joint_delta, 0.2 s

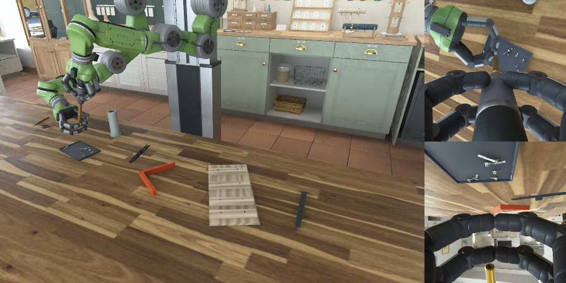R joints 26 -10 58 35 100 -118 -151, 517 -168 87, 23 85 -48, -97 26 0, 0, tips 18 -6 129, 18 6 129, -18 7 129, -18 -7 129. L joints -21 19 75 13 73 -129 -6, 540 -97 247, -12 -42 -90, -19 90 -40, 10, tips 19 14 130, 18 -12 130, -18 -8 129, -18 11 130. Torso joints 706. Base. Camera 1277 779 589, -80 -39 -46, -43 90 -1

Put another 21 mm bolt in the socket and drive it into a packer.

R500500500500500500500501t500502499i500497498m500497498r500503498 L500500501500500499500490t500495496i500510494m500508496r500490495 B500500500
